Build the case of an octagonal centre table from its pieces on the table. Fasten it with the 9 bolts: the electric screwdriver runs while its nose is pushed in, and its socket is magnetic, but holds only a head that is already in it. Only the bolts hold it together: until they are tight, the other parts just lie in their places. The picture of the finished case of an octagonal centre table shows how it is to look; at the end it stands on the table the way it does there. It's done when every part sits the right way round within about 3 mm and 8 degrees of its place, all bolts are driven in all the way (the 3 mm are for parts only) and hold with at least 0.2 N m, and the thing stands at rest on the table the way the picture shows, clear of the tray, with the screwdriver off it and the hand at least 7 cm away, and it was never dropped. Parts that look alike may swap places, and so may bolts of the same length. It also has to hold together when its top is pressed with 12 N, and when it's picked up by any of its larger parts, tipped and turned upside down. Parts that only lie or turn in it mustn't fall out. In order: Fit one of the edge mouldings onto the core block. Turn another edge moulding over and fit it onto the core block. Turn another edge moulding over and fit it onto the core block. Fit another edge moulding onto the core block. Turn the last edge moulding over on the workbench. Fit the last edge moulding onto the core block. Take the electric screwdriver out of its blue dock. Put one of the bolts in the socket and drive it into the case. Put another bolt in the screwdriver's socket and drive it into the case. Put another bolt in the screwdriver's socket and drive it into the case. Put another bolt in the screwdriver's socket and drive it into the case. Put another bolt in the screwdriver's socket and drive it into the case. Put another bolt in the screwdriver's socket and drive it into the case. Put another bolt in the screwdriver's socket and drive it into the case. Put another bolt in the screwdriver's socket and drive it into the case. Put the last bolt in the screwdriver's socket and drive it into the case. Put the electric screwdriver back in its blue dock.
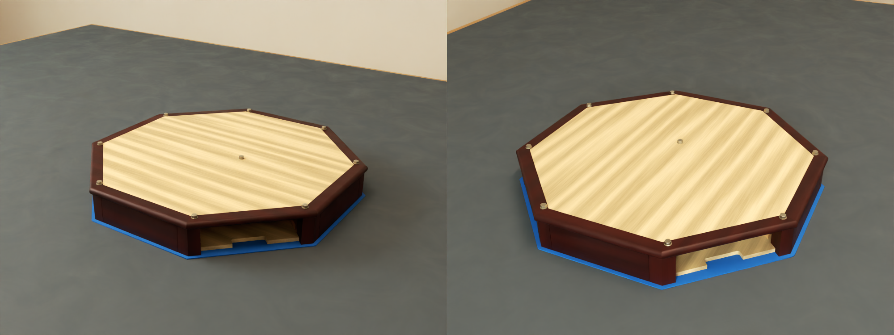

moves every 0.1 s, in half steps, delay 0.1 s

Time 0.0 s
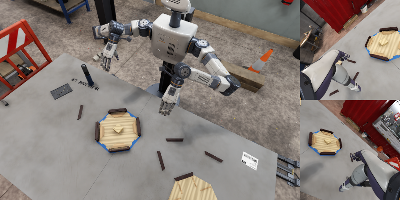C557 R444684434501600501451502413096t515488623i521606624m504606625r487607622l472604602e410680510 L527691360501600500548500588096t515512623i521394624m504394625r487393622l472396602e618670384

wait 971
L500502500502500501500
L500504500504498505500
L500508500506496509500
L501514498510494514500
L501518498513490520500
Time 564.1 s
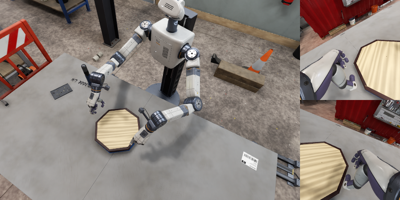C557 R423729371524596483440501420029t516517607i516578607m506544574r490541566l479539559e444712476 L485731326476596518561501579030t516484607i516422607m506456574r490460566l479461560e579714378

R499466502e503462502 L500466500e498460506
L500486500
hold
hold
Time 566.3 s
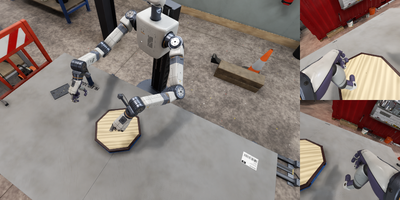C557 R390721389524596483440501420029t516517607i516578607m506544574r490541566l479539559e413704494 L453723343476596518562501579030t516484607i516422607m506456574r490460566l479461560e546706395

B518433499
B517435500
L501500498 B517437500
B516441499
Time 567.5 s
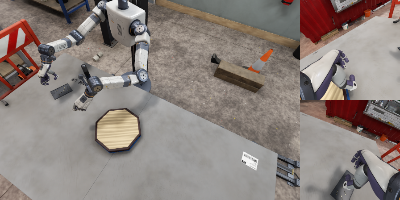C557 R333722421524595483439501420029t516517607i516578607m506544574r490541566l479539559e356704525 L395723375477596518562501578030t516484607i516422607m506456574r490460566l479461560e489706426

hold
hold
hold
hold
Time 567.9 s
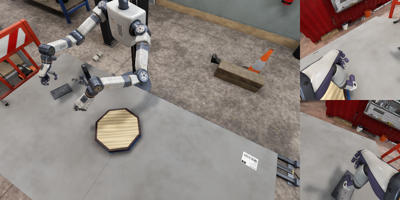C557 R334721421524596483439501420029t516517607i516578607m506544574r490541566l479539559e356704525 L396723374476596518562501579030t516484607i516422607m506456574r490460566l479461560e489706426

hold
hold
hold
R500500500
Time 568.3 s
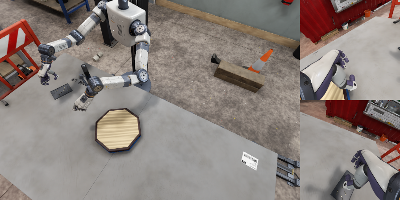C557 R334721421524596483439501420029t516517607i516578607m506544574r490541566l479539559e356704525 L396723375476596518562501578030t516484607i516422607m506456574r490460566l479461560e489706426

hold
hold
R500500500
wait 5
Li500500501
Lt501502505i500496507m499500506r500500502
Lt502510513i501486515m499494525r499503516l501502508
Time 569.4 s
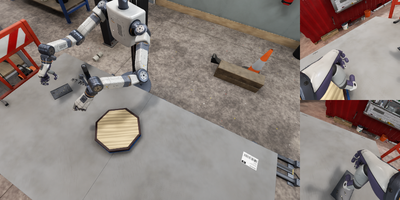C557 R333721421524596483439501420029t516517607i516578607m506544574r490541566l479539559e356704525 L395723375476596518562501578030t516484607i516422608m506456575r490460566l479461560e489706426

Lt501519516i502478515m498469545r498483545l500496532
Lt498524510i504479508m500445542r497451552l496468547
Lt498516504i502495503m502448525r498437535l493438533
Lt498509499i502499500m499472504r499452510l495447511
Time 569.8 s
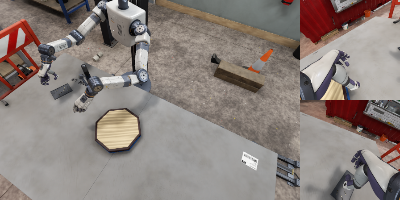C557 R333721421524596483439501420029t516517607i516578607m506544574r490541566l479539559e356704525 L396723375476596518562501578087t516507624i519395624m505417625r488430620l478443604e489706426

Lm499486499r500477499l497471495
Lr500491498l499488495
Ll498493496
hold
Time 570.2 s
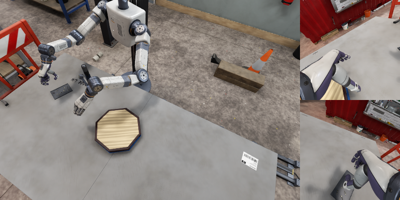C557 R333721421524596483439501420029t516517607i516578607m506544574r490541566l479539559e356704525 L395723375476596518562501578096t515512623i521399626m505395626r487394622l473400605e489706426

Ll499496498
hold
hold
hold
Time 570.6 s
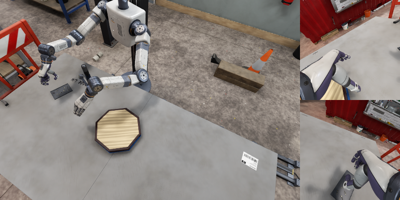C557 R333721421524596483439501420029t516517607i516578607m506544574r490541566l479539559e356704525 L396723375476596518562501578096t515512623i521399626m504394626r487393621l472396602e489706426

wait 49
L502492508504500505500
L503480521511500512500
L506472538517500521500
L506474552523500527500
